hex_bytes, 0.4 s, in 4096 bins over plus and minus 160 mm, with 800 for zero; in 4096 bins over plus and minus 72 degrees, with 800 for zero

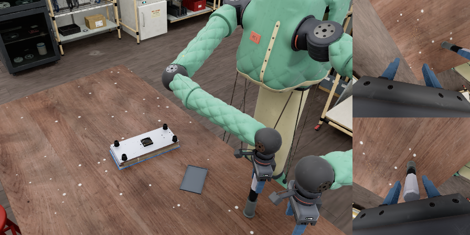R 295 870 715, 0 100 0, -1 0 100, 56. L 334 768 487, 0 100 0, 4 0 100, 60. Base. Camera 1061, 0 62 78, 100 0 0

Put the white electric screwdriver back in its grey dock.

7F98195278008008007D380080080080080080073F800800800
